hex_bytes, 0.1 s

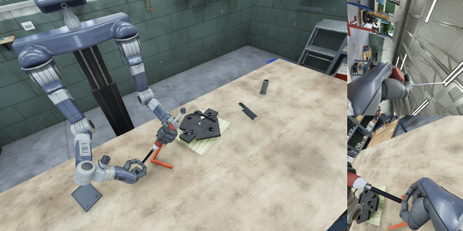R -221 659 402, 47 38 80, 64 47 -60, 0, tips 18 38 105, 19 51 108, 6 45 62, -10 43 56, -22 42 51. L -115 457 432, -48 -80 -36, -53 -6 85, 0, tips 36 -63 103, 20 -35 71, 5 -34 70, -9 -31 65, -22 -30 62. Base. Camera 829, -8 68 73, 99 12 0

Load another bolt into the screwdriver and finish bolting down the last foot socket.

7F4805804800800800FFF800800800800800800800800800800800800800800800800800800800800800FE9800800800800800800800800800800800800800800800800800800
